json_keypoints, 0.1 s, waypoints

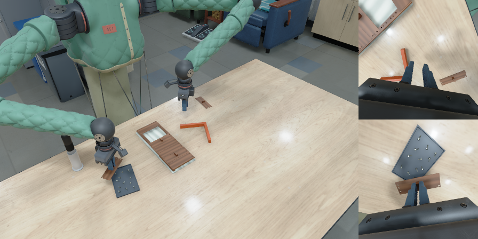R 669 -371 834, -5 0 -100, 54 -84 -2, 7. L 578 90 853, 1 -1 -100, -63 77 -1, 24. Base. Camera 1422 -591 1693, -61 46 -65, 62 78 -2
{"right": {"points": [675.6, -370.7, 953.4, 662.0, -360.1, 833.9, 676.5, -382.5, 833.2]}, "left": {"points": [577.4, 90.5, 973.1, 564.6, 106.8, 852.9, 592.3, 73.0, 853.3]}, "base": [0.0, 0.0, 0.000]}

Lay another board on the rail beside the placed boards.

{"right": {"points": [654.0, -278.0, 952.0, 639.6, -269.1, 832.8, 646.1, -288.0, 832.3]}, "left": {"points": [548.9, 182.0, 961.4, 530.0, 191.6, 841.3, 568.9, 171.9, 841.5]}, "base": [-0.1, 0.1, 0.001]}
